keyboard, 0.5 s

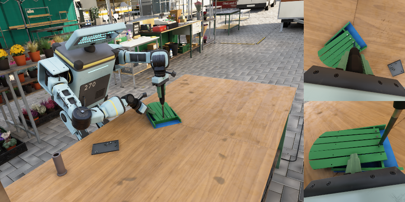R -54 678 1304, 70 64 32, 42 -1 -91, 0. L 13 525 1238, 0 100 1, -58 1 -81, 33. Base. Camera 1484, -4 41 91, 100 9 0

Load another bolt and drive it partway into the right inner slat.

L> d3 w1 x33
